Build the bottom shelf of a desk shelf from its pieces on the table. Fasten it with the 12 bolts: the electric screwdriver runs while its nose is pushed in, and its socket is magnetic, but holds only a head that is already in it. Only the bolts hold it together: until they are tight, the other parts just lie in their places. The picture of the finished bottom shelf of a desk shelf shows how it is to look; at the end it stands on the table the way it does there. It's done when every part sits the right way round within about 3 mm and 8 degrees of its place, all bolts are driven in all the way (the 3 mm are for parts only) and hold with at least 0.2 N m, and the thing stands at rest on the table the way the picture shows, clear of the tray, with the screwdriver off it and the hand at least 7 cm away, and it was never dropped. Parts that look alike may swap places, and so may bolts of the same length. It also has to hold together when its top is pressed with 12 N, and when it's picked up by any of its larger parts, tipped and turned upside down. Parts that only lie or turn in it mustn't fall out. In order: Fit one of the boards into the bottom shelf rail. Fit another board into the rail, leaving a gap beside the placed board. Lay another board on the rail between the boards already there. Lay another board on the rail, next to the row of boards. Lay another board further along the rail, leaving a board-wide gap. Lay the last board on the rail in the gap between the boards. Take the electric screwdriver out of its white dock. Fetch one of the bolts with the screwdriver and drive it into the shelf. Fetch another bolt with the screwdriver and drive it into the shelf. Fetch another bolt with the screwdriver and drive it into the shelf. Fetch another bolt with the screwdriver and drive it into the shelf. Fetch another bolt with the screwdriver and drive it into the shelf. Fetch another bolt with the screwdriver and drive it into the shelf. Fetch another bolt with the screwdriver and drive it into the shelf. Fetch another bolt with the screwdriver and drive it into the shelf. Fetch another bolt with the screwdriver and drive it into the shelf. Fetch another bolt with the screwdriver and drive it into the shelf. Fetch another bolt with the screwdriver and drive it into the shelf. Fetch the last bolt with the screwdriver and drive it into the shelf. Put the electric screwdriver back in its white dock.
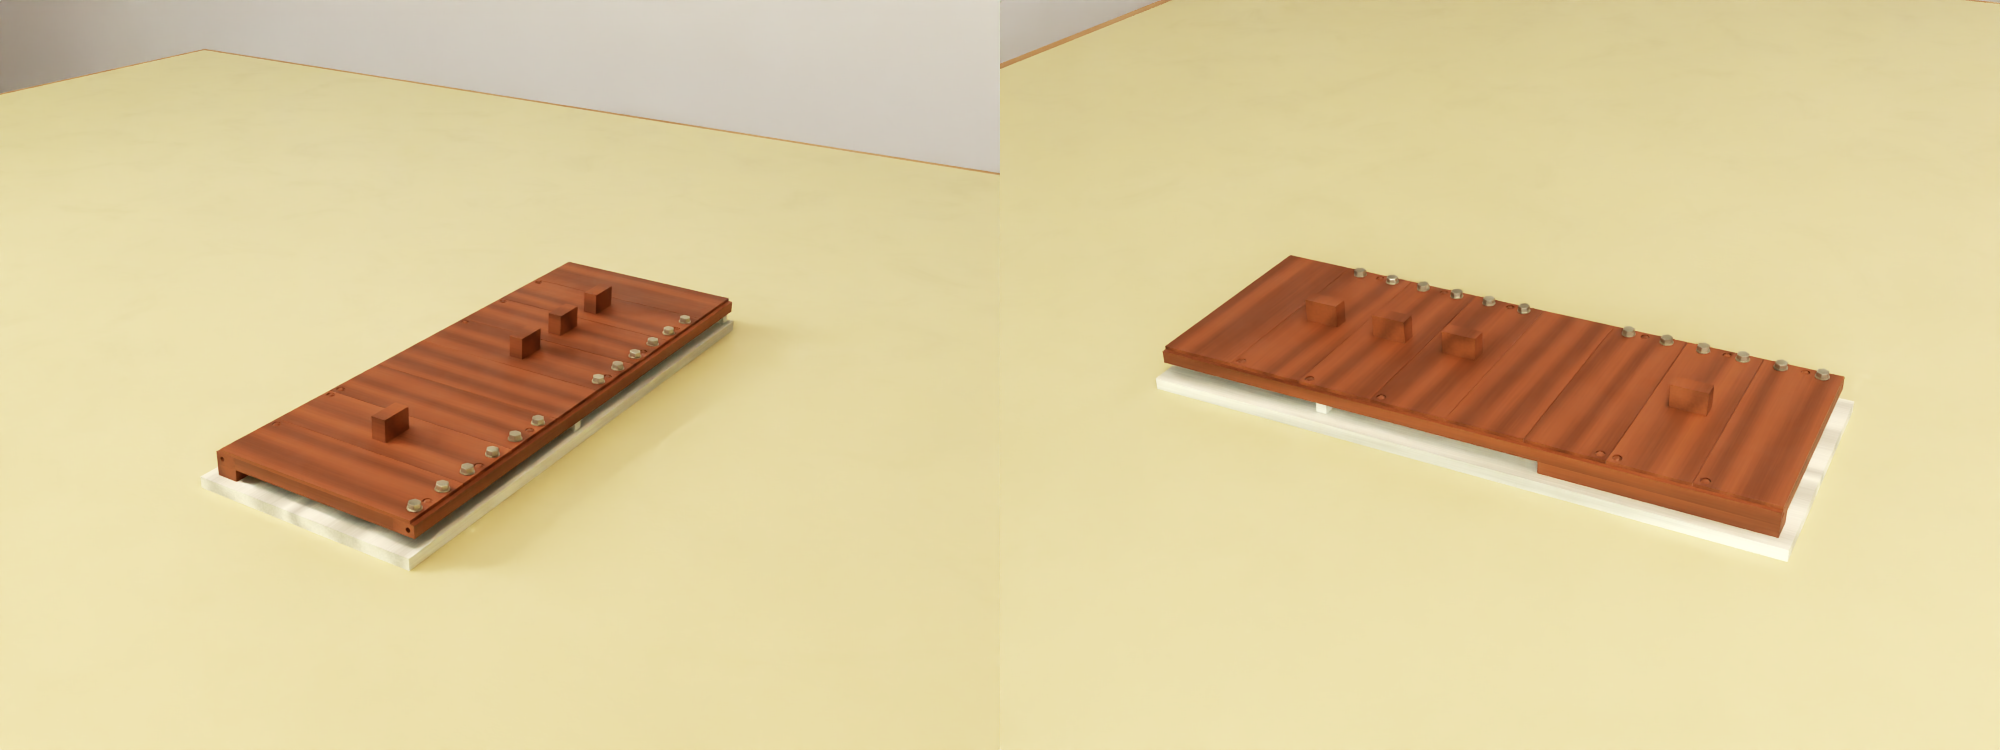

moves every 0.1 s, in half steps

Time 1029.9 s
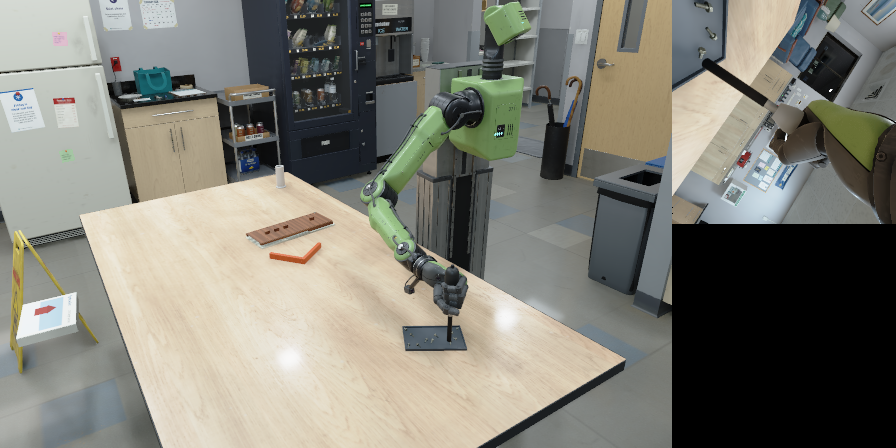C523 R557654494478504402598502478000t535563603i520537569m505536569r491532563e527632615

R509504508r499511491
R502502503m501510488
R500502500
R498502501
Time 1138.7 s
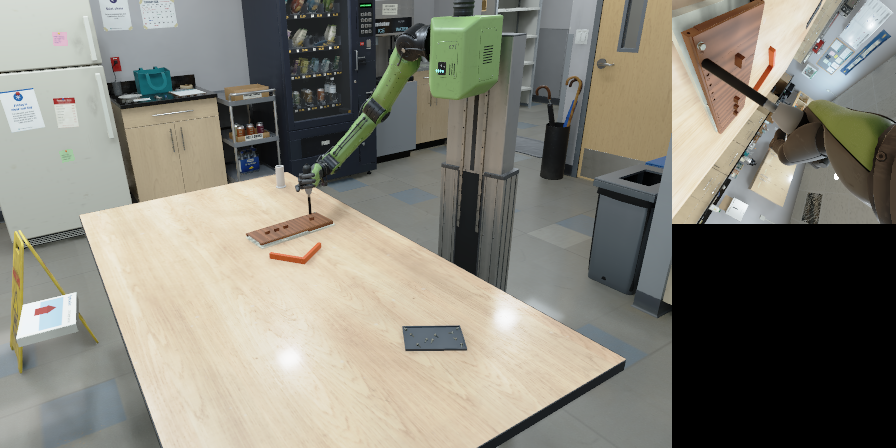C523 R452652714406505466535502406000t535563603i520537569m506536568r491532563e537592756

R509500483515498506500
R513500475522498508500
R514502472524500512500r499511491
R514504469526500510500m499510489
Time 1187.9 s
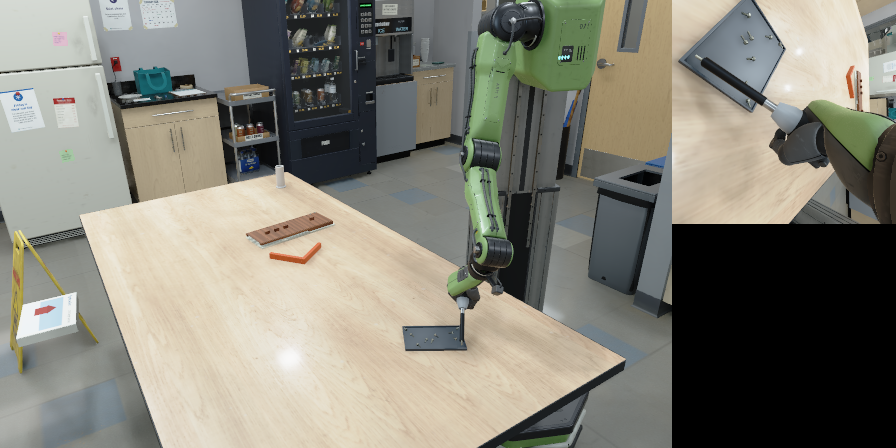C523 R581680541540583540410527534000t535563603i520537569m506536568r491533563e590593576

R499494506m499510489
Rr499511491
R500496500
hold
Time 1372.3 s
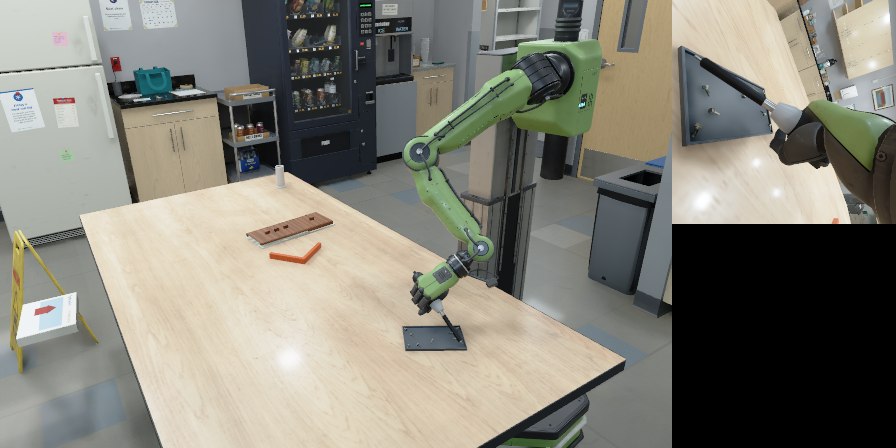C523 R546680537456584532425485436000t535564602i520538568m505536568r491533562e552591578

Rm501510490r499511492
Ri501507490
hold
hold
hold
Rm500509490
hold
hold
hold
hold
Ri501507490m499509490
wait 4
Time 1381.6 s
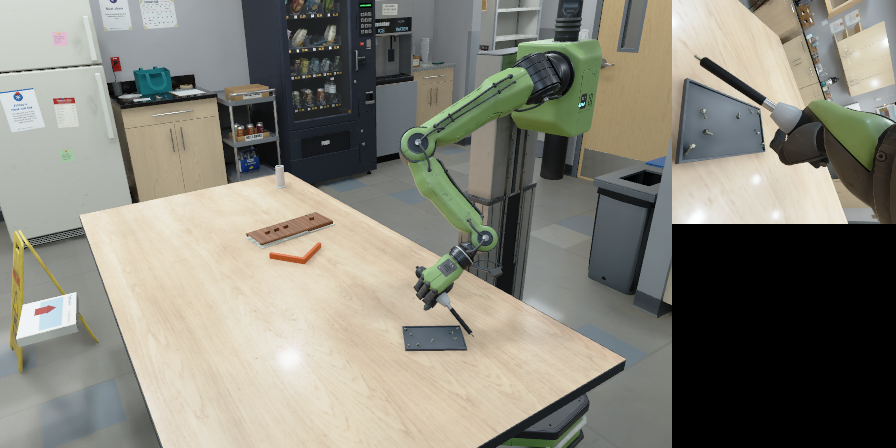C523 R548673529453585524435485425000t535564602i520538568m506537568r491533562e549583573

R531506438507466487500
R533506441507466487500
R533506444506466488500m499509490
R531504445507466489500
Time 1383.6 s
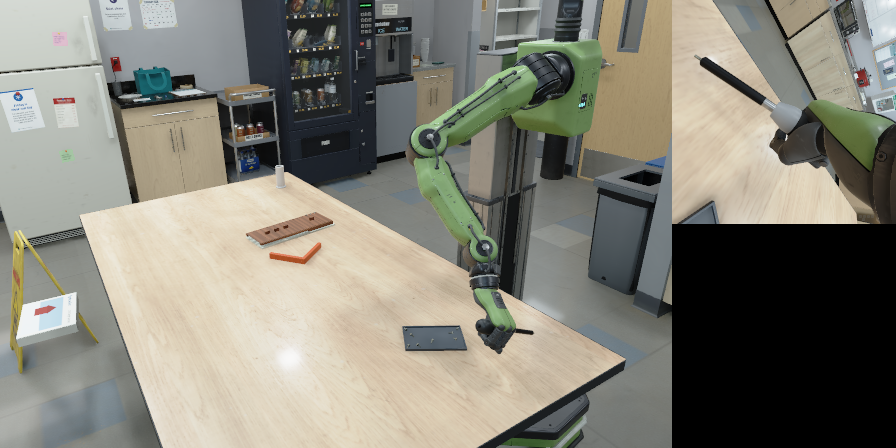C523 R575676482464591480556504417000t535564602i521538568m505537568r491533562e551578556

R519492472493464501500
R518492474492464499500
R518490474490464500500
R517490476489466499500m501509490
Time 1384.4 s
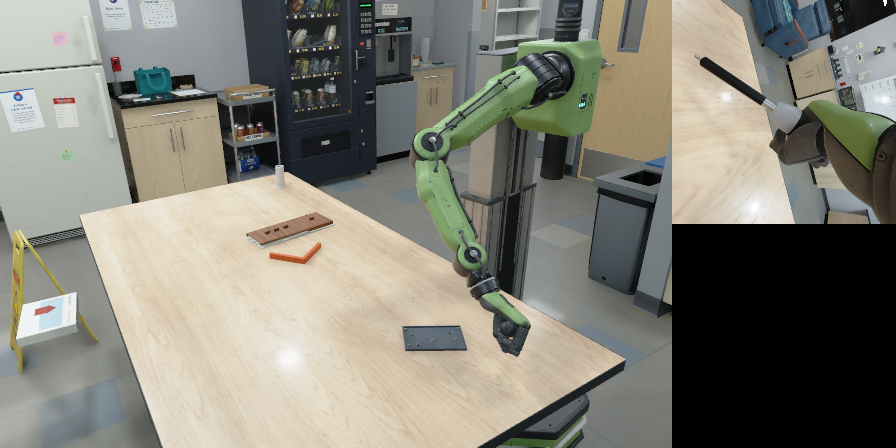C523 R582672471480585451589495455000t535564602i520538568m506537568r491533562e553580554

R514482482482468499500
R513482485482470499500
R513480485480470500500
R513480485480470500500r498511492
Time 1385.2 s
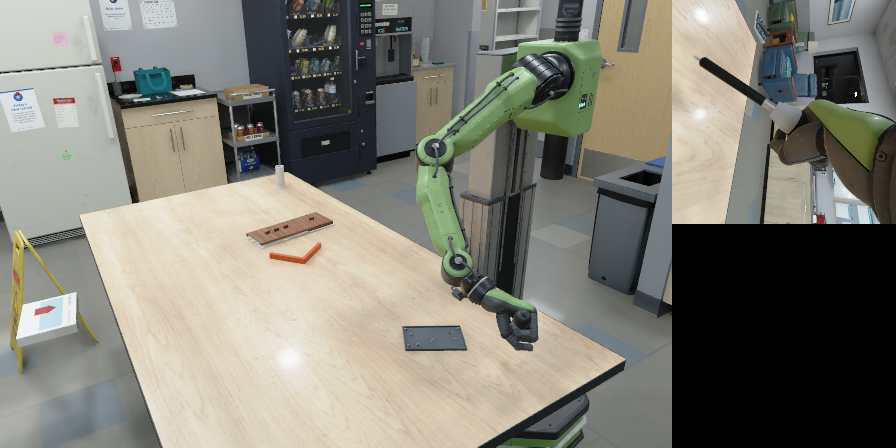C523 R589663463507564424599488499000t535564602i520538568m505537568r490533562e556584552

R512472493474476500500i501507490
R512472493473478498500
R512470493470478498500m500509490r500510491
R512468493470480498500
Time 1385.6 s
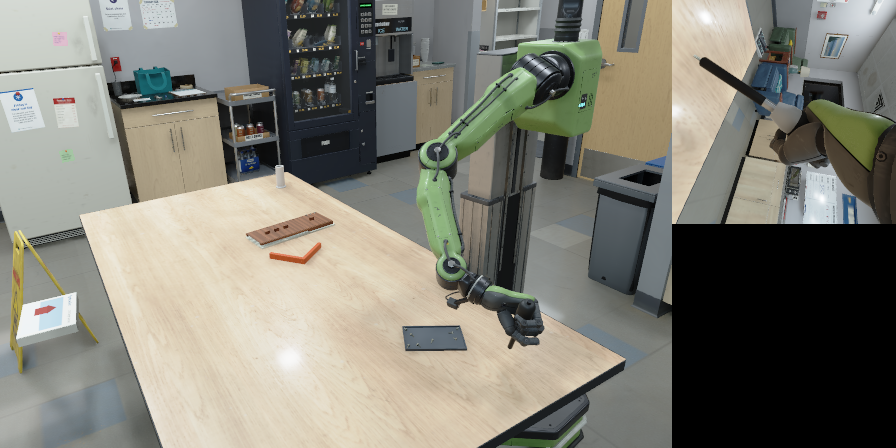C523 R592656461521547414598489519000t535564602i520538568m505537568r491533562e558587552

R511466494470480498500
R510466497469482499500
R510464497469484499500
R510464497468484497500
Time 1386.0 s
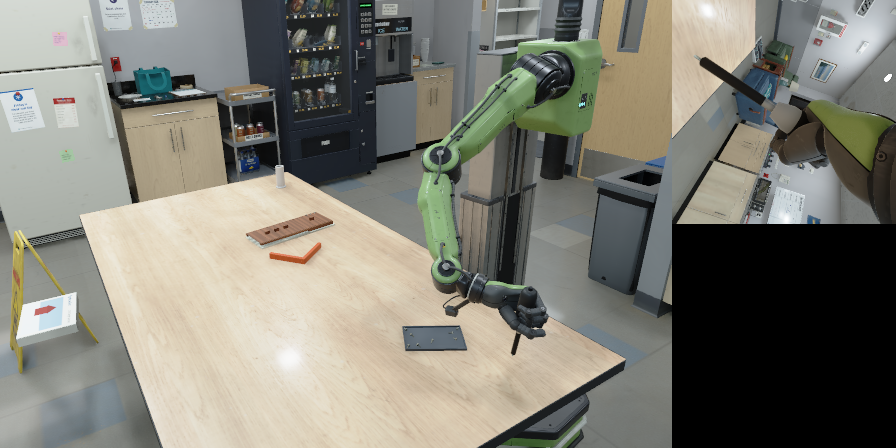C523 R595648460533526409594494533000t535564602i520538568m505537568r491533562e560589551

R510462497468484497500
R510464497469486496500i502507490
R509466498474490495500
R506476501479492496500m501509490
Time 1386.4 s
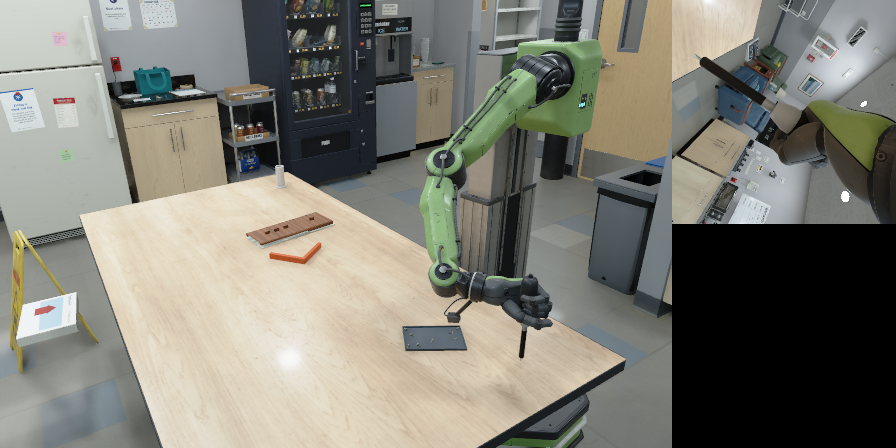C523 R597640459542505410591499542000t535564602i520538568m505537568r491533562e563591549

R503484500487496500500
hold
Ri501507490
Rm500509490
Ri500507490
hold
Rm499509490
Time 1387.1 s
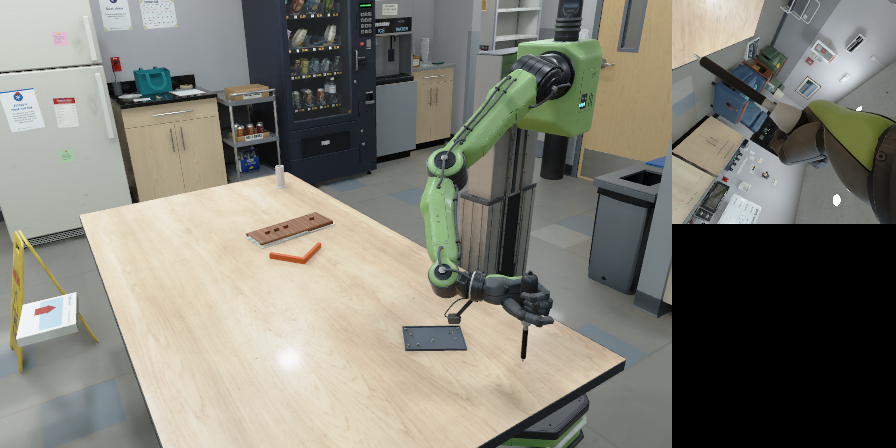C523 R597639459544501410590501544000t535564602i520538568m506537568r491533562e563592548

R498500501 B500500496
R484502502r498511492 B500500482
R455506507500504500500 B500500464
R428510515500508500500 B500500452
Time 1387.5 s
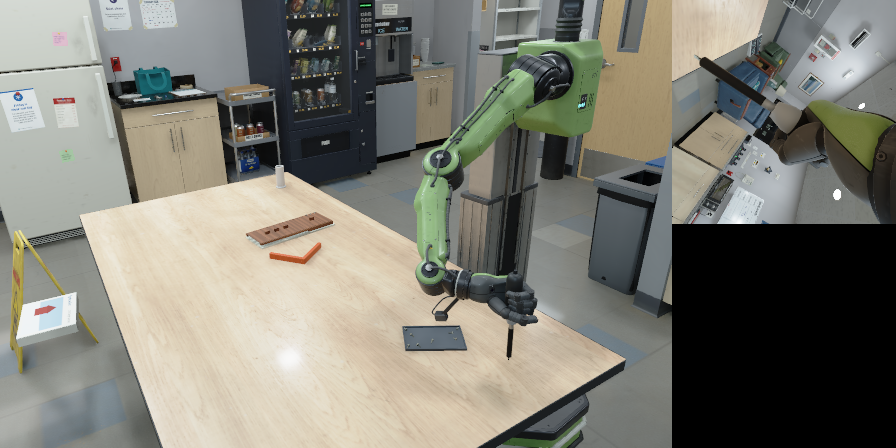C523 R585639462538501407593501538000t535564602i520538568m505537568r490533562e560592552

R432510520502508499500 B500500453
R469504512 B500500464
R521496491500498500500 B499500483
R563490476501494502500r499511491 B493500497
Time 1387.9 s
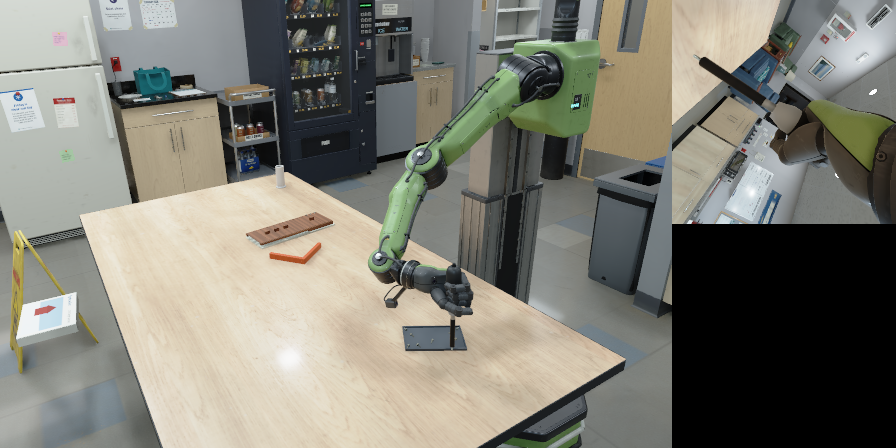C523 R561641473526501403597500526000t535564602i520538568m505537568r490533562e553593562

R572488475501494502500 B481500502
R549490488501496502500 B467500501
R520490502m501509490r500511491 B455500501
B446500500
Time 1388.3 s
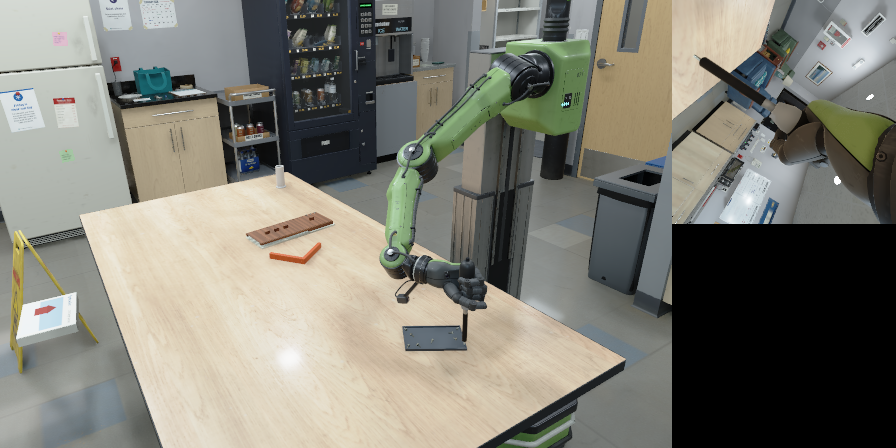C523 R567639479529502404596501529000t535564602i520538568m505537568r491533562e547592572

B439500500
Ri501506490 B436500500
B436500501
B439500500
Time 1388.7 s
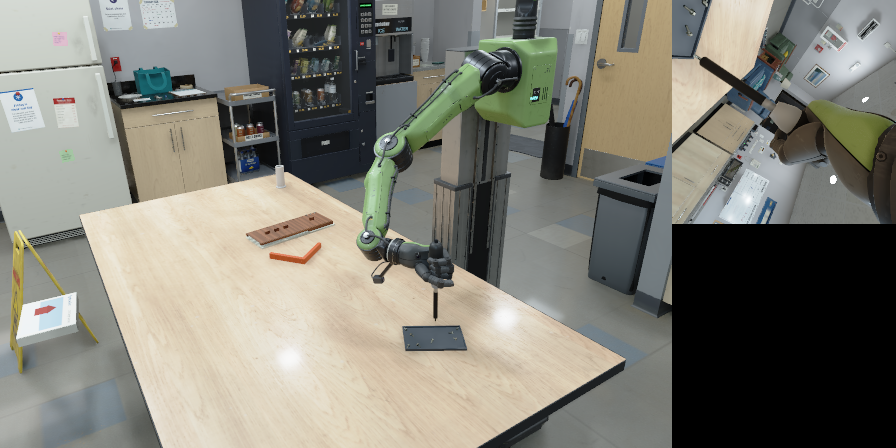C523 R554639502529502404596501529000t535564602i520538568m506537568r491533562e534591595

Rm500509490 B445500500
R502500499 B455500500
B467500501
Rr499511492 B480500500
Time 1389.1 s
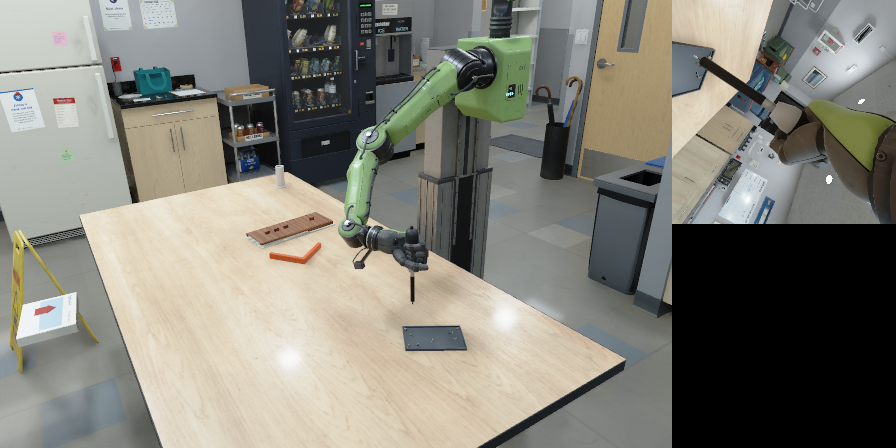C523 R544638518529501404596501529000t535564602i520538568m506537568r491533562e524591612

R504502495503498500500m499509490 B493500499
R498502497 B500500494
R487502500501502502500 B501500487
R472504506500504500500 B500500477
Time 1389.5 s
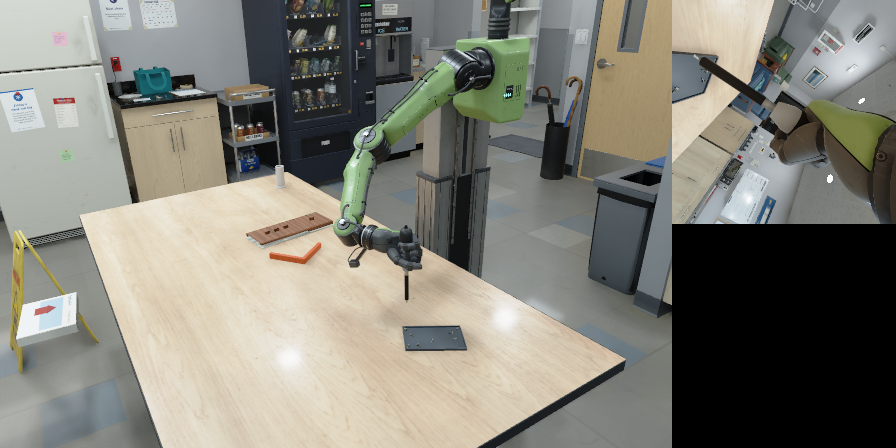C523 R540639521528502404596501528000t535564602i520538568m505537568r491533562e522591615

R461504518 B500500469
R455506520500504500500r498510491 B500500461
R457506516500506500500 B500500455
R462504517 B500500448
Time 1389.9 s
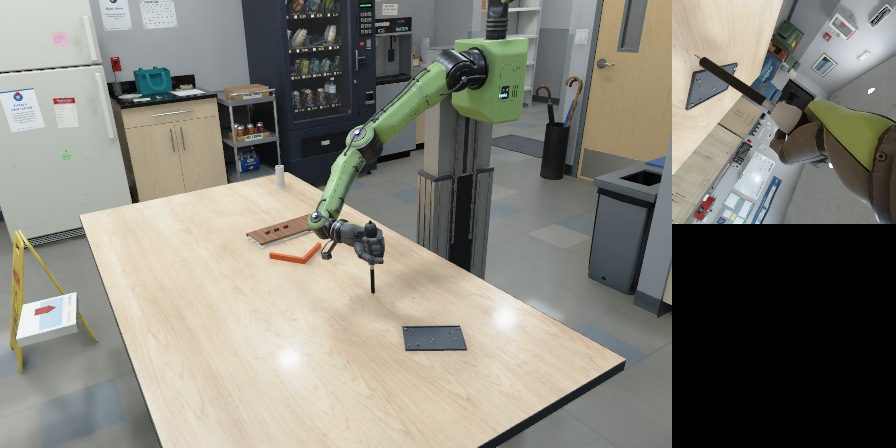C523 R515640535514501401599501514000t535564602i520538568m505537568r490533562e517593625

R466504521500506500500 B500500441
R467502526500506500500i501507490m500509490 B500500435
R470502526500506500500 B500500430
R474502525500506500500 B500500426
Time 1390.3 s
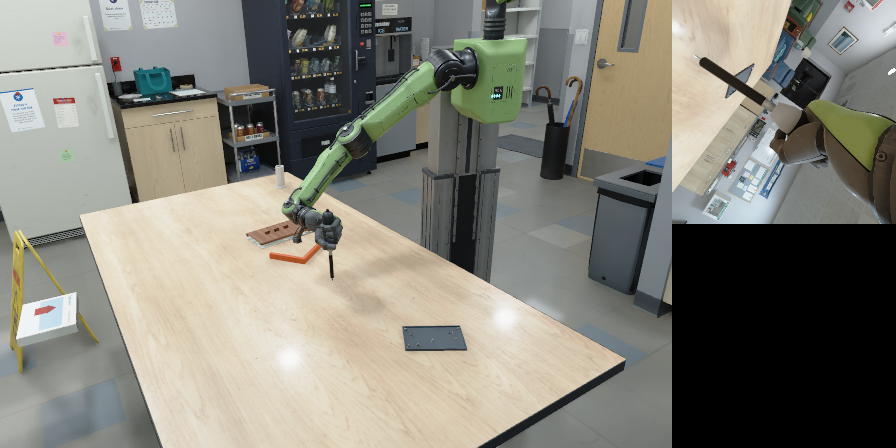C523 R484641562493501400600500493000t535564602i520538568m505536567r490533562e509594643

R479500522500506500500r500511492 B500500422
R483500521 B500500418
R488498520500504500500m501509490 B500500416
R491500517 B500500414
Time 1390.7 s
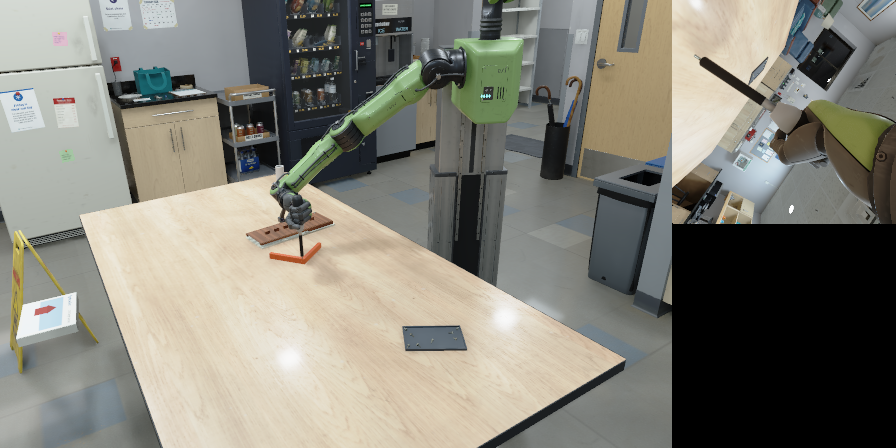C523 R457642602466500406594500466000t535564602i520538568m505537567r491533562e505594668

R494498512502504499500 B500500413
R496500508502502499500m500509490 B500500414
B500500414
R502498499 B500500416
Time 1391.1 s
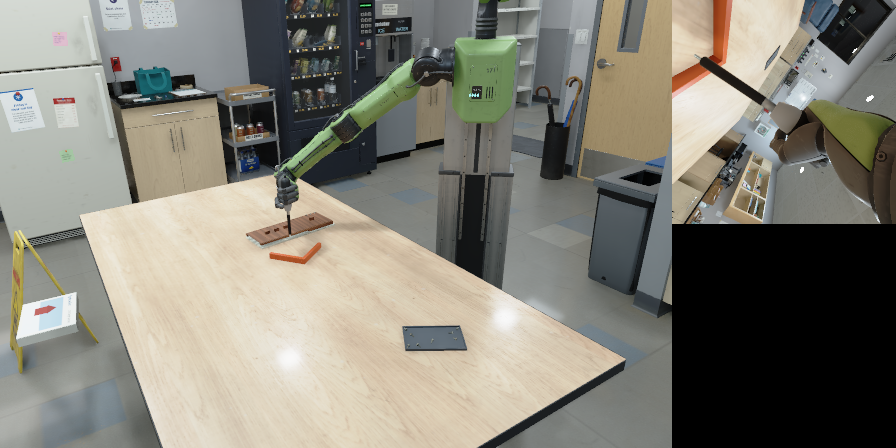C523 R442642646443500418582500443000t535564602i520538568m506537567r491533562e506594696

R502500493 B500500418
R503500488 B500500422
R502498483502498499500 B500500426
R503498478502496499500r498511492 B500500431
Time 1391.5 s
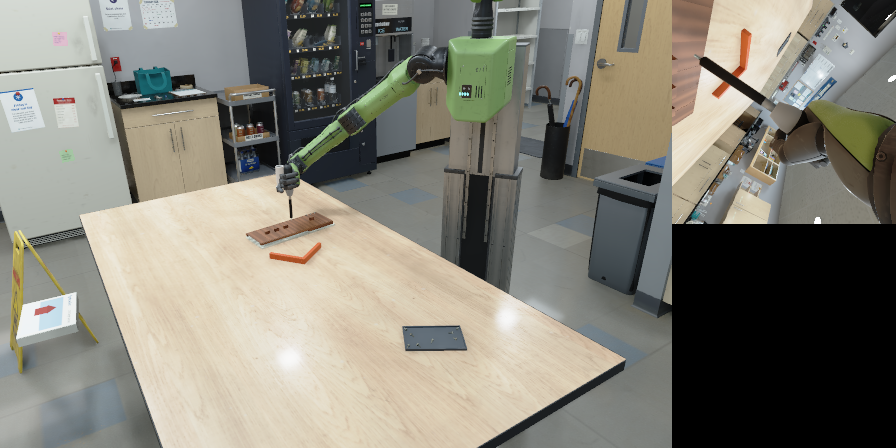C523 R440641684426500433567500426000t535564602i520538568m506537567r491533562e513594721

R500498474502496499500m499509490 B500500436
R498498471502494499500 B500500442
R497496467502494499500 B500500449
R498496461502494499500 B500500456
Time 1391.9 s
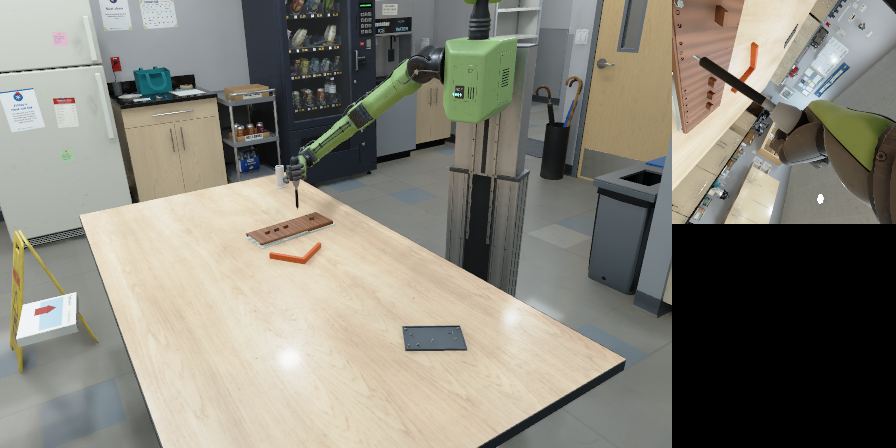C523 R443641709417501444556500417000t535564602i520538568m505537567r490533562e522594740

R498494458502496499500m500509491 B500500463
R500494457502496499500 B500500470
R498494456502496499500 B500500479
R497492454502496499500 B500500487
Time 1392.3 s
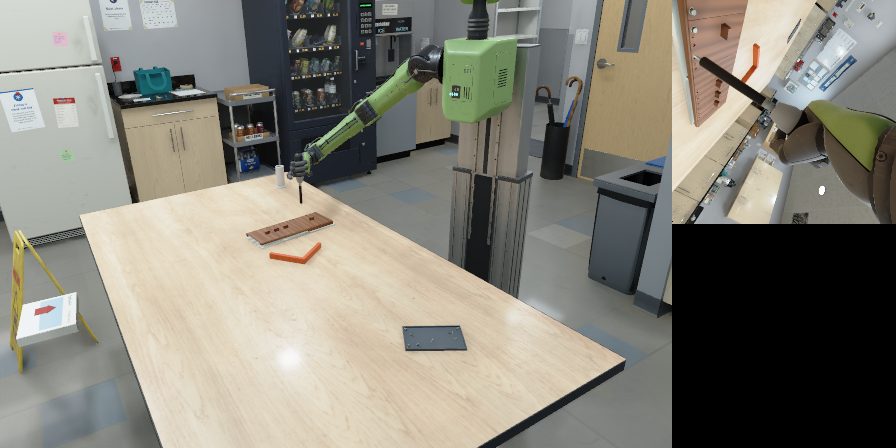C523 R445641716414501448552500414000t535564602i520538568m505537567r490533562e529593749

R498490451502496499500r499511492
R498490456502496499500
R501492466502496499500
R502496480
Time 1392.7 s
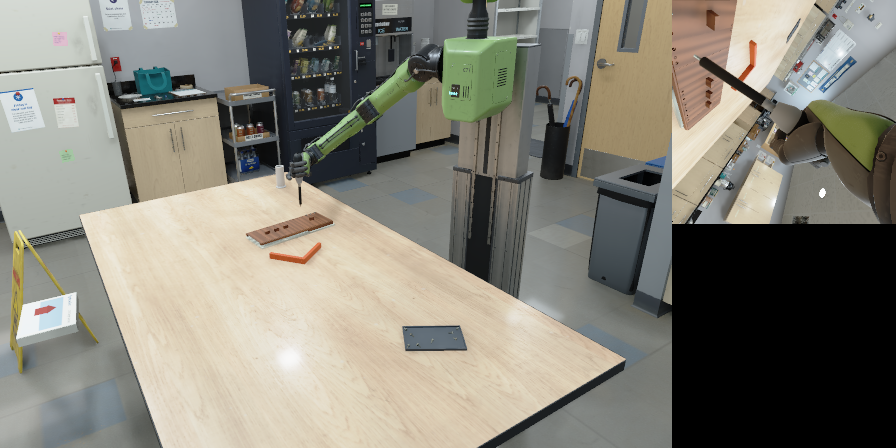C523 R445639708415502447553501415000t535564602i520538568m505537567r490533562e530592751

R501498492
R500498497r500511492
Ri501507491
hold
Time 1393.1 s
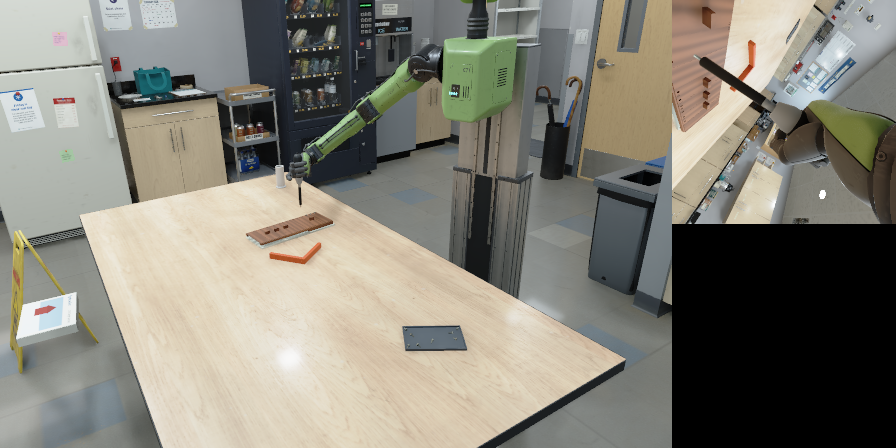C523 R445639707415502447553501415000t535564602i520538568m505537567r491533562e530591751

hold
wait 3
R502498499r499510492
hold
R502506499502502499500
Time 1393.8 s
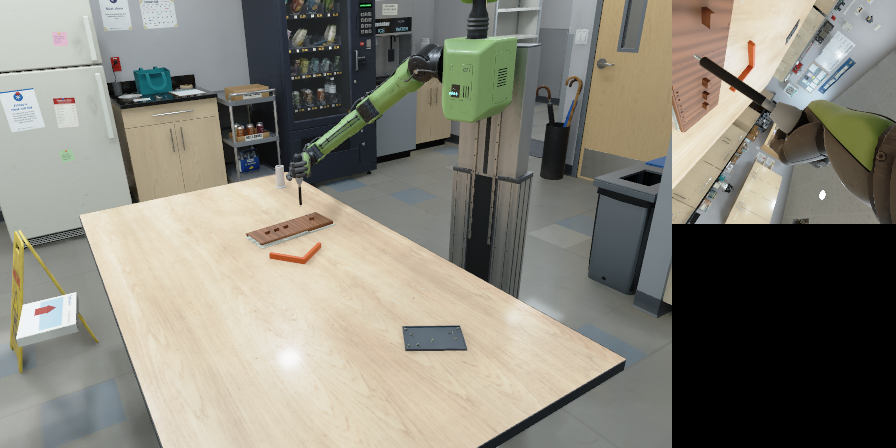C523 R445639707416502447554501416000t535564602i520538568m505537567r491533562e530591751

R502516499502506499500m501509491
R502522499502508499500r498510492
R500522497502508499500
R502516499502506499500i501507490m500509491
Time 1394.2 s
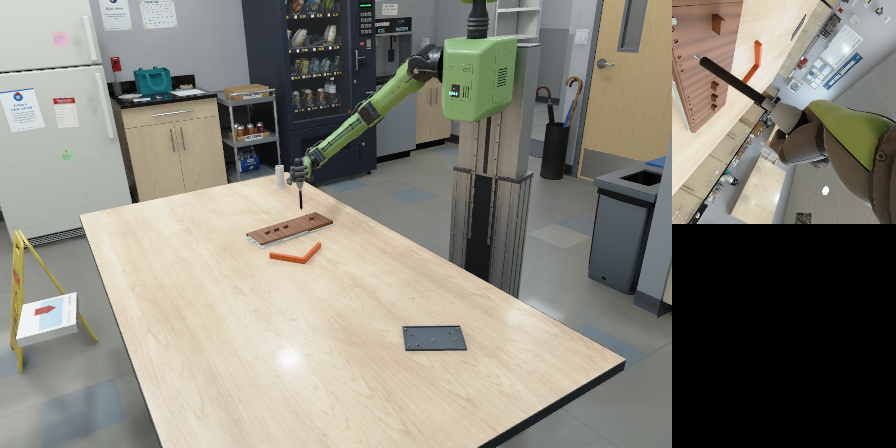C523 R445643707413502451549501413000t535564602i520538568m506537567r490533562e531594750

hold
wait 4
Rm499509491r499511492
hold
hold
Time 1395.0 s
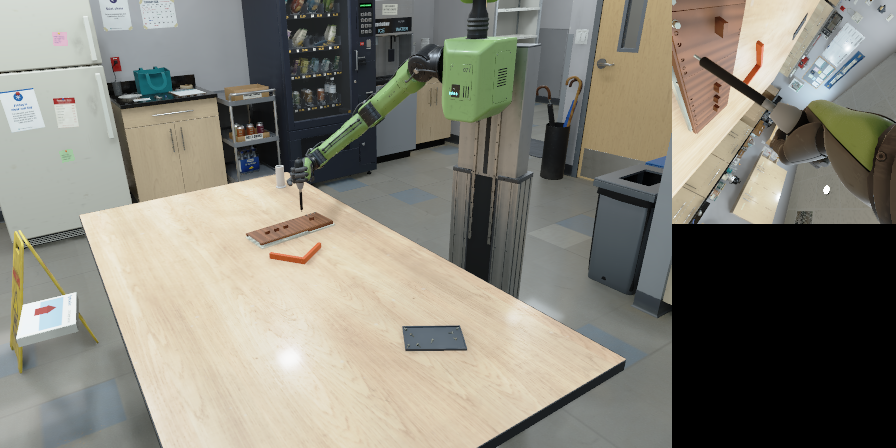C523 R446644707413502452548501413000t535564602i520538568m505537567r490533562e532595750

hold
hold
hold
Rm500509491r500511492
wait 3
Ri500507490
hold
Rr499510492
hold
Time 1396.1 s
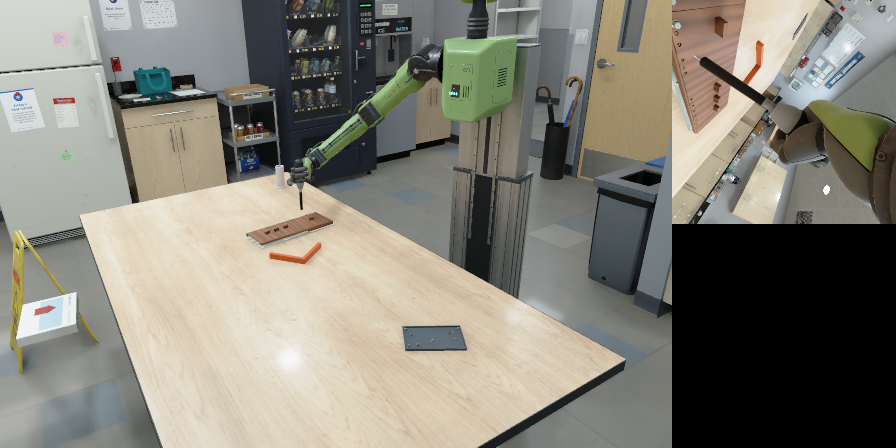C523 R446644707413502452548501413000t535564602i520538568m505537567r491533562e532594750

hold
hold
hold
Ri501507490
Rr498510492
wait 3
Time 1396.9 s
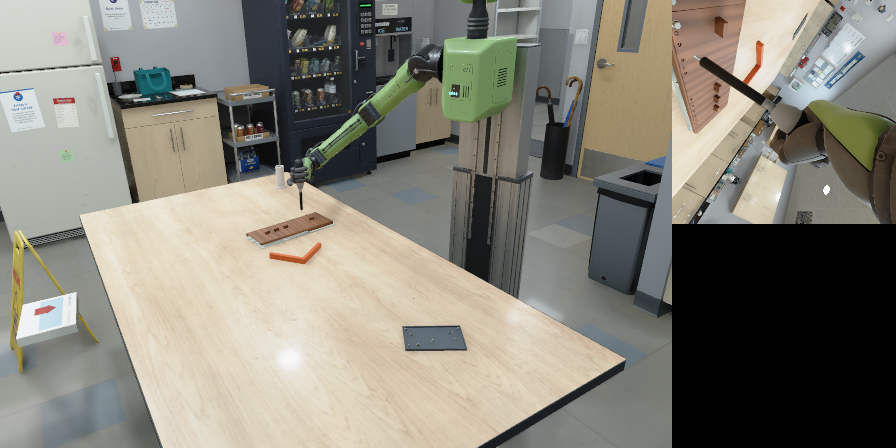C523 R446644707413502452548501413000t535564602i520538568m505537567r490533562e532594750

Rm501509490
hold
Rr499510492
hold
Rr500510492
hold
Ri501506490m500509491
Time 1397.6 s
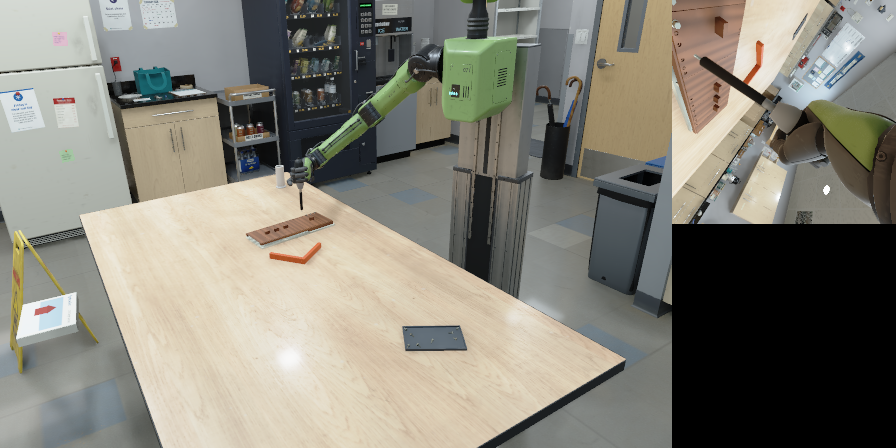C523 R446644707413502452548501413000t535564602i520538568m505537567r491533562e532595750

hold
hold
Rm499509491
hold
hold
hold
Rr499510492
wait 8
Rm500509490
Rr498510492
Ri501507490
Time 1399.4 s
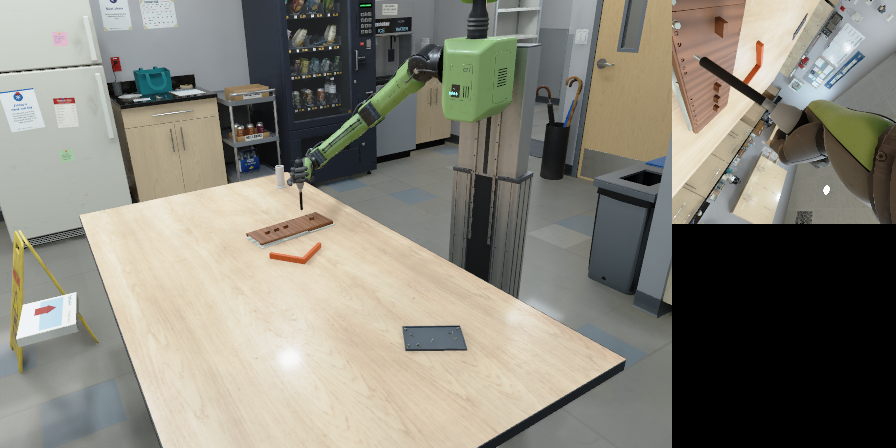C523 R446644707413502452548501413000t535564602i520538568m505537567r490533562e532594750

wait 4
Rr499510492
hold
Rm501509491
Rr500511492
hold
Rm500509491
hold
hold
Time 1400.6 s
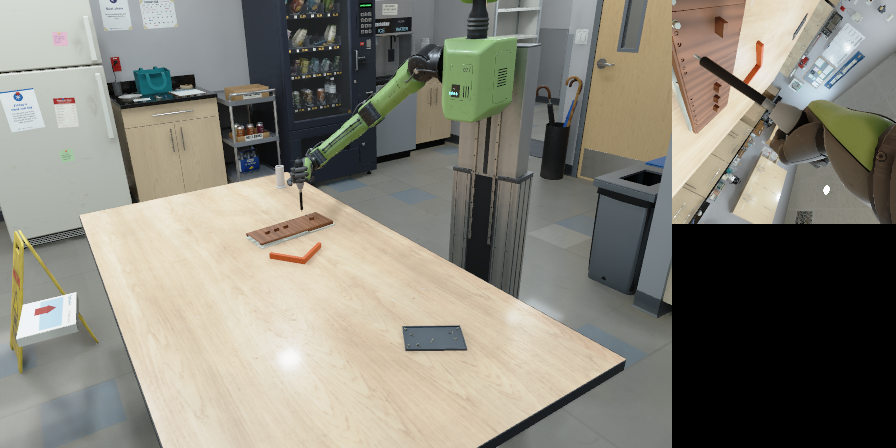C523 R446644707413502452548501413000t535564602i520538568m506537567r491533562e532594750

hold
hold
hold
hold
Rm499509491
Rr498510492
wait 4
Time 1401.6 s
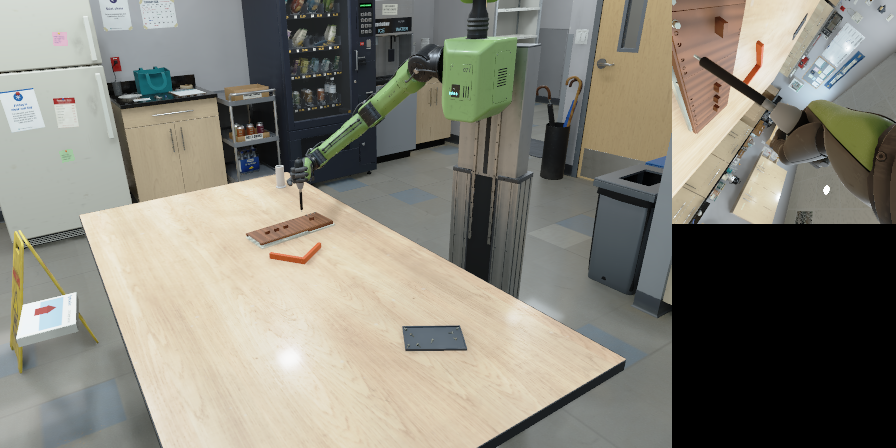C523 R446644707413502452548501413000t535564602i520538568m505537567r490533562e532594750

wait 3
R499500498m500509491r500510492
R498506497503504498500
R498514494505506496500
R499518496503508498500
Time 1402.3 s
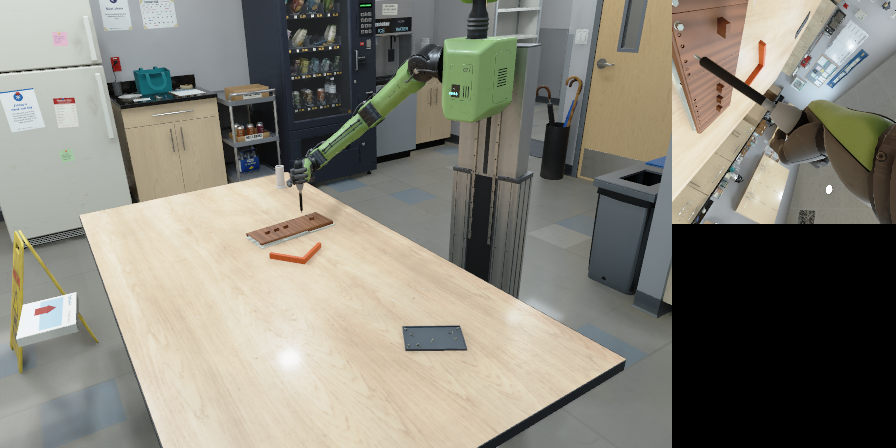C523 R445646707411504454546502411000t535564602i520538568m505537567r491533562e532595750

R498518497502508499500
hold
hold
hold
Ri501507491
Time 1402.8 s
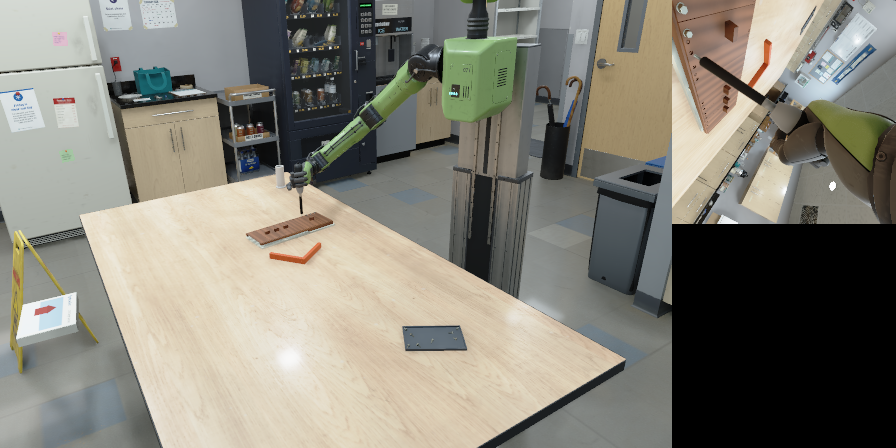C523 R445648706410504457543503410000t535564602i520538568m505537567r491533562e533597749

hold
hold
Rr499510492
hold
Rm501509491
hold
hold
hold
hold
Rm500509490
Ri500507490r498510492
Rm499509490
hold
hold
hold
hold
Ri501507490
Rr500510492
hold
hold
Rm500509491
hold
hold
hold
hold
Ri501507490
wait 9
Rm501509491
Ri502506490
hold
hold
hold
Ri501507490m499509491r498510492
hold
Ri500507490
